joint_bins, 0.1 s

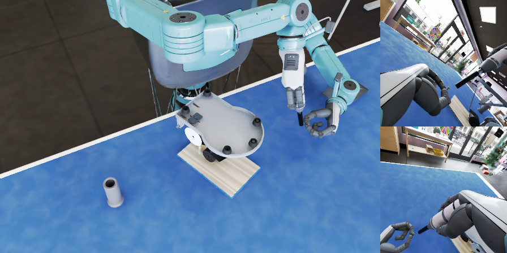R joints 112 -2 -93 93 74 -97 144, 478 79 262, 8 32 -94, 71 -68 -17, 27, tips 8 28 123, 24 69 125, 7 71 125. L joints 19 31 -17 83 121 -55 -5, 481 142 100, -21 -97 -7, -98 21 3, 0, tips 19 -41 106, 19 -54 107, 7 -45 63. Torso joints 269. Base. Camera 963 -477 980, -56 28 -78, 44 90 0

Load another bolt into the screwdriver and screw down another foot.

128 128 128 128 128 128 128 32 128 128 128 128 128 128 128 128 128 128 128 128 128 128 128 128 0 128 128 128 128 128 128 128 128 128 128 128 128 128
